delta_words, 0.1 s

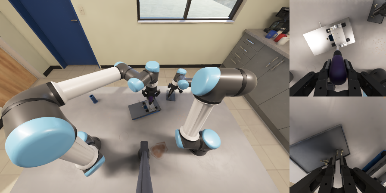R 264 811 632, -20 97 -14, -48 -22 -85, 10. L 45 598 441, 1 100 1, 100 -1 2, 34. Camera 1616, 0 80 60, 100 0 0

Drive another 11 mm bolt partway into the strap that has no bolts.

R right 0 tipaway 0 L down 1 near 1 close 9
